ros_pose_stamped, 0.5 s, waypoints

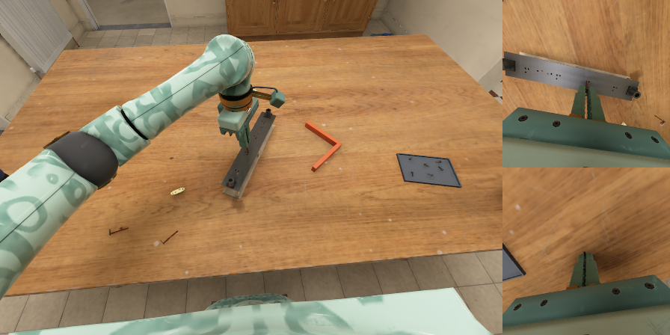R 357 -719 12, 0 0 -100, -29 -96 0, 2. L 522 -19 95, -5 -9 -99, -89 46 0, 6. Base. Camera 171 -6 515, 54 -5 -84, -8 -100 0
right_pose: {position: {x: 0.3569, y: -0.7188, z: 0.0121}, orientation: {x: -0.989, y: 0.148, z: 0.002, w: 0.002}}
right_gripper: {position: 0.0020}
left_pose: {position: {x: 0.5223, y: -0.0191, z: 0.0954}, orientation: {x: 0.517, y: -0.855, z: 0.027, w: 0.045}}
left_gripper: {position: 0.0060}
base: {forward: 0.0000, left: 0.0000, turn_left: 0.000}

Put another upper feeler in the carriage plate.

right_pose: {position: {x: 0.3570, y: -0.7186, z: 0.0112}, orientation: {x: -0.989, y: 0.148, z: 0.002, w: 0.002}}
right_gripper: {position: 0.0000}
left_pose: {position: {x: 0.5198, y: -0.0244, z: 0.0880}, orientation: {x: 0.515, y: -0.857, z: -0.005, w: 0.005}}
left_gripper: {position: 0.0000}
base: {forward: 0.0001, left: 0.0001, turn_left: 0.000}
